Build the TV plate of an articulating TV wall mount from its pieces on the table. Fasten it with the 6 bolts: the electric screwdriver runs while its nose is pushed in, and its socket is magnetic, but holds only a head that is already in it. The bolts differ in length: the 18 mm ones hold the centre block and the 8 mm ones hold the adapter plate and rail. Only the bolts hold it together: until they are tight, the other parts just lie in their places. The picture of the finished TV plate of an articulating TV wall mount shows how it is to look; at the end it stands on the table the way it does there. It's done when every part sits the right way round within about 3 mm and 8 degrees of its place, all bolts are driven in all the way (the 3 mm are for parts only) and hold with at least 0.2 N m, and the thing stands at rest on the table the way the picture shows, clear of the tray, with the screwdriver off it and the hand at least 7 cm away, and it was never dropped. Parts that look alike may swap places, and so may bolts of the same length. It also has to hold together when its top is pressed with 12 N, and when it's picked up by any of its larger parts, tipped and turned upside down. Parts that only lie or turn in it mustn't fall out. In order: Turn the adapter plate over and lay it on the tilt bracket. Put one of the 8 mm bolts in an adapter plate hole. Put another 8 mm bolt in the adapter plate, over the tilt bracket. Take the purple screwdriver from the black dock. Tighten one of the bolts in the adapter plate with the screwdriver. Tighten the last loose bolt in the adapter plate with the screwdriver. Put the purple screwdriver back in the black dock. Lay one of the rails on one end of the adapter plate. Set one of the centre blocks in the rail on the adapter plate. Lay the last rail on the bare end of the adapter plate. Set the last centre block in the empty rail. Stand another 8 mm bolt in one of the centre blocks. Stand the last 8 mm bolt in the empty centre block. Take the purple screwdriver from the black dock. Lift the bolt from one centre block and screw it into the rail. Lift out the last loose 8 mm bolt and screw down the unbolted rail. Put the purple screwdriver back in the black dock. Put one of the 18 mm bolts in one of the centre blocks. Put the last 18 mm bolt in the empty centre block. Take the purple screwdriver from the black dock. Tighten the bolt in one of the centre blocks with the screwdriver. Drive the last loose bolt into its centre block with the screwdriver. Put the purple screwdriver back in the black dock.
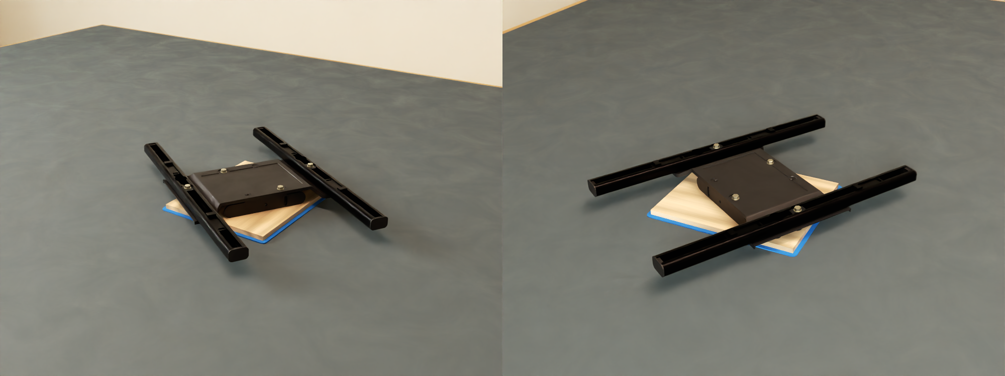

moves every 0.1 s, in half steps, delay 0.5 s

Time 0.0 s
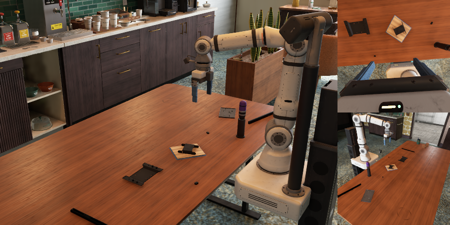C523 R537652653500600500558500581110e626584629

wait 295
R493504497500496500500
R485510493499490498500
R471522486499478498500
R456532479498468497494
R442542472498458497500
R432548469499452496500
R427552468499450496500
R426552466498448494500
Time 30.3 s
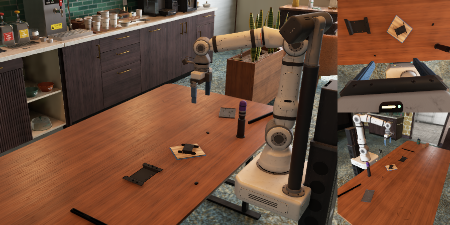C523 R535653652501600499555500584110e625584629

R426552466499448496500
R427554465499448496500
R430560466499450496500
R428566467499450496500
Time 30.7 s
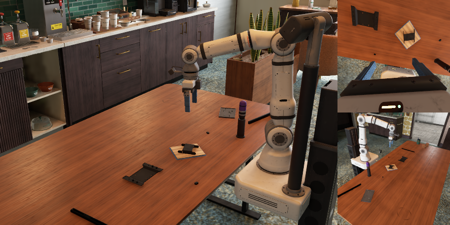C523 R523662647504600499527500596104e613584632

R430572469502450496500
R432574469502450496500
R432576469502452496500
R433574471502452496500
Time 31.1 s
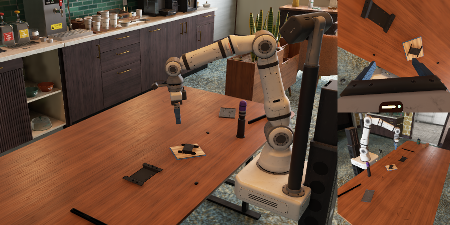C523 R506675639509600501487500599104e590589632

R432574469503452498500
R433576471503452498500
R440570473503456498500
R448562478502462499500
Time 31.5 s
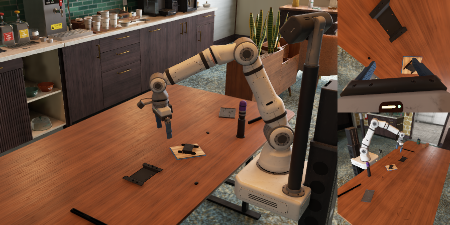C523 R494688634511599505457500590104e576594631

R463548485502474499500
R476540490501484502500
R489528495501492502500
R498516497
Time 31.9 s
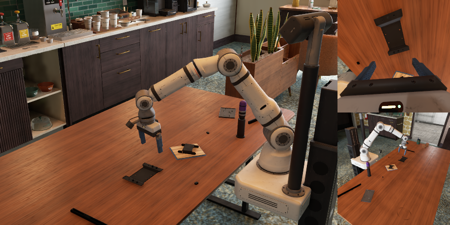C523 R480703628512599511429500571104e559604627

R500508500
hold
hold
hold
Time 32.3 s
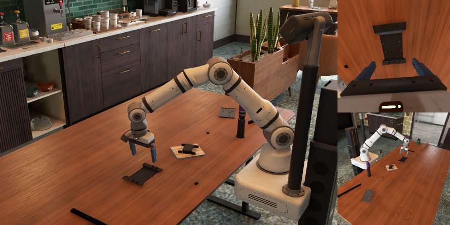C523 R473713625510598514418500557104e550613624

hold
hold
hold
hold
hold
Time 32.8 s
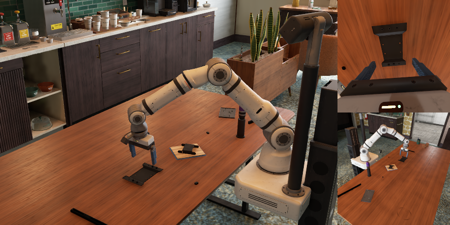C523 R473714625510599514418500557104e549613624

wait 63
R500500500498500501506
R504502502495500503500
R506504505487500509500
R508508512477500516500
R511512516468500520500
R515516519463498523500
R515514519461498525500
R514514517465500524500
R513512515469500522500
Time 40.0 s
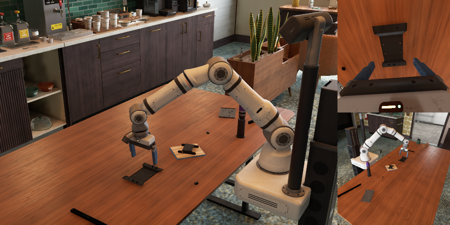C523 R474715626506600508418500557110e552610627

R510512515470500520500
R510510515471500518500
R510510515473500517500
R512510514472498519500
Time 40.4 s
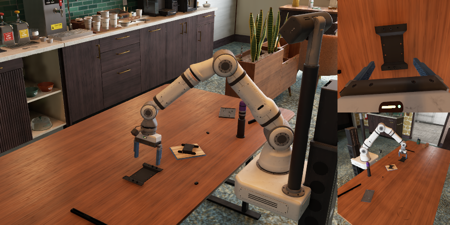C523 R476718629491599486418501557110e557606633

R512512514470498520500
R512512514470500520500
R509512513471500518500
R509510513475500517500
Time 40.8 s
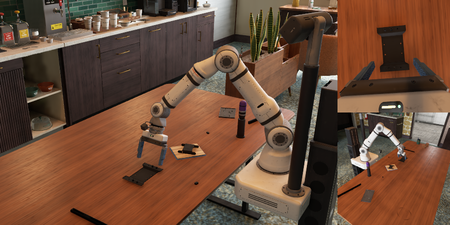C523 R479721632476590464418501557110e560604642

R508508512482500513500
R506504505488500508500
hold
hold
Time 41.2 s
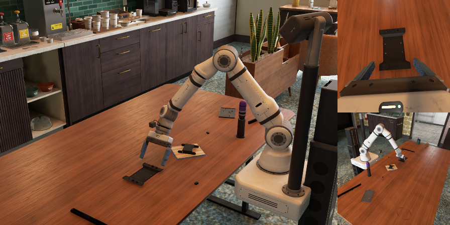C523 R481723635464577447418500557110e559607650

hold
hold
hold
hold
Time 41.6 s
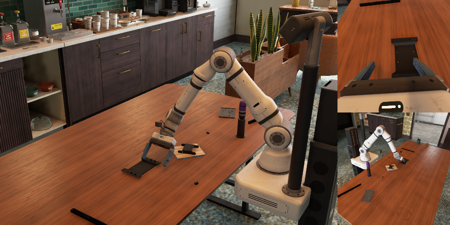C523 R482724637458568439417500556110e558609653

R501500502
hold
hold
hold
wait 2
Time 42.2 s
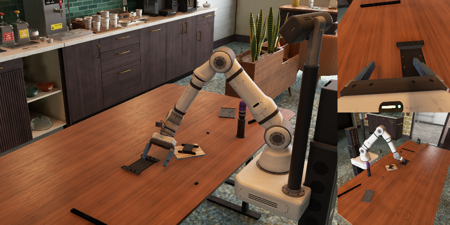C523 R482724637458567439417500556110e558609654

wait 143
R500494500
R500484500
R499478506
R497478517
R493488539498500501500
R489500561498502501500
R485514573
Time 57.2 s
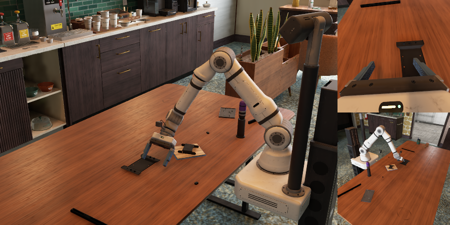C523 R482723637458567439417500556110e558608653

R484518575500502500500
R486514564500502500500
R490508546
R495504525
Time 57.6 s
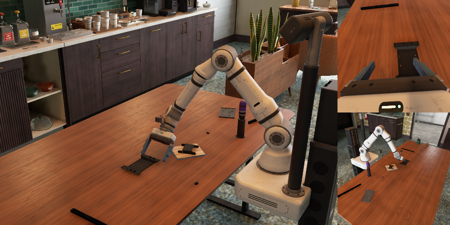C523 R482720642458567439418500557110e560608655

R498502511501502502500
hold
hold
hold
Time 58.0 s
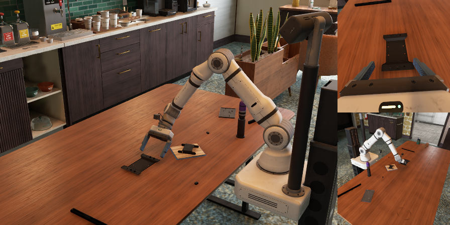C523 R479723656457567439418500558110e557613663

hold
hold
hold
hold
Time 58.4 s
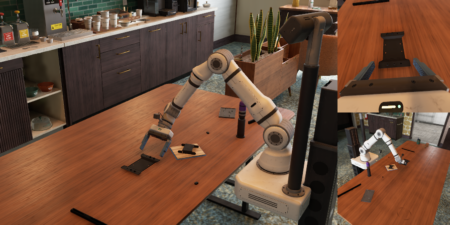C523 R478724659456567440419499558110e557614665

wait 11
R499504498
R498508497
R497510495
R497510495
R498512494
R499512496
R499512498
R500510500
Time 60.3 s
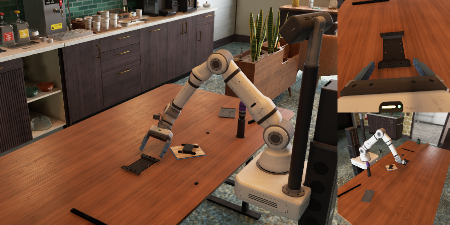C523 R478725658456567440419499558110e557614665

R500510500
R500510500
R500510500
hold
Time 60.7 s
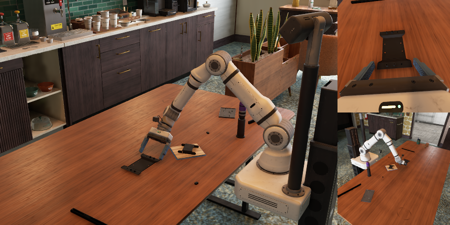C523 R478728657456567440419499558110e555616665

R500502500
hold
hold
hold
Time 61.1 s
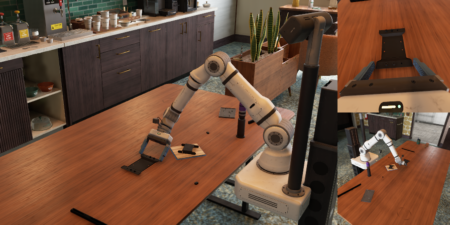C523 R477729657456567440419499558110e554617665

hold
hold
R500500500500500500494
hold
hold
R500500500500500500494
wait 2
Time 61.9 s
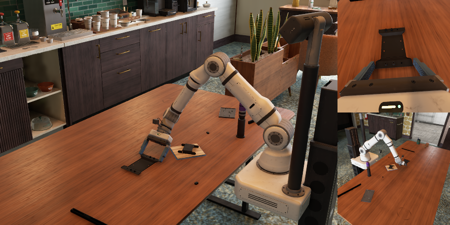C523 R477730657456567440419499558110e554617666

hold
hold
hold
hold
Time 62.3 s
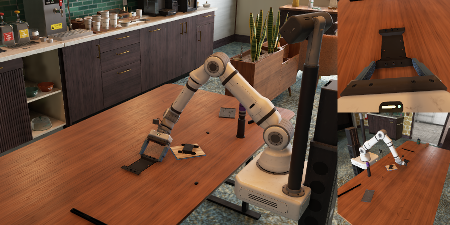C523 R477730657456566440419499558104e554618666

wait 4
R499492498
R499480498
R498466497502500499500
R498458497505500497500
R497458495512500492500
R498462497518500487500
R498462497525500483500
R499460498530500480500
R496456498531500478500
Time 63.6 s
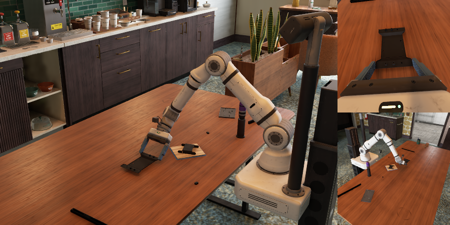C523 R477726657457568440419500558104e556614663

R497456499531500478500
R497456499531500478500
R499456498533500477500
R499456498533500474500
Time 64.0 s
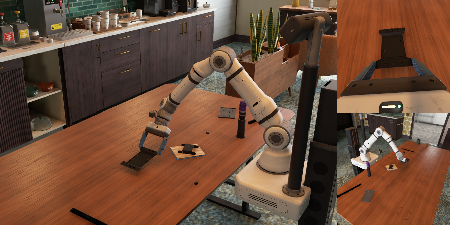C523 R477719656463577449419500558104e559609658

R498458497535500476500
R498460497535500476500
R499462496535502476500
R499466496536502475500
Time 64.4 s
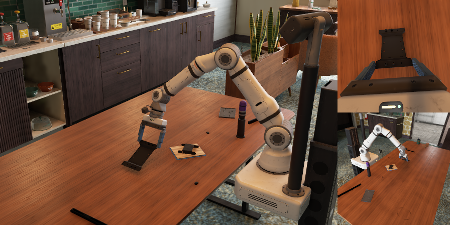C523 R476711656477592468419500558104e563604650

R499470496536500475500
R498474494535500476500
R498474497535500476500
R498478497536500475500
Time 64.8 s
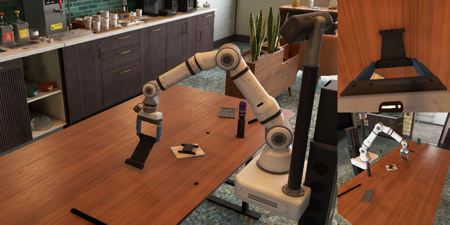C523 R476702656494599491419500558104e562603643

R498482494535500473500
R498490494535500473500
R499494496535500476500
R498498497535500476500
